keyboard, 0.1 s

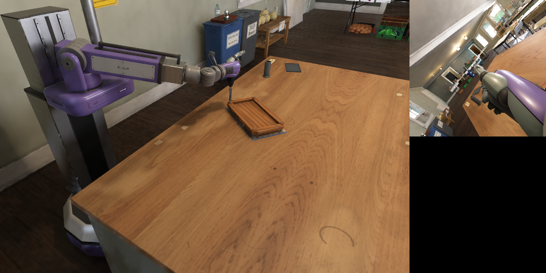R 126 456 1295, 7 3 100, 100 2 -7, 0, tips 63 96 80, 22 33 71, 5 32 73, -11 32 74, -28 43 76. Base. Camera 698, -1 58 82, 100 2 0

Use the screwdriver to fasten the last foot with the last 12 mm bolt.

-
